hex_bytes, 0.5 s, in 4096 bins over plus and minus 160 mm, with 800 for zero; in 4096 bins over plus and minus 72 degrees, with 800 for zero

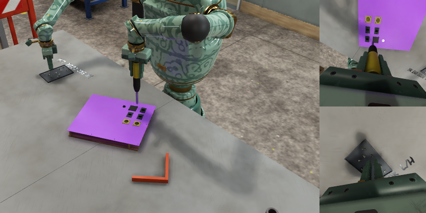R -526 930 1466, 0 100 0, -26 0 97, 9. L -65 760 1160, 1 100 1, -93 1 38, 30. Base. Camera 972, 3 63 78, 100 -4 0

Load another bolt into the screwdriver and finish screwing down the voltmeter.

80A7F88837FC80080CE98800800800800800800D17800800800
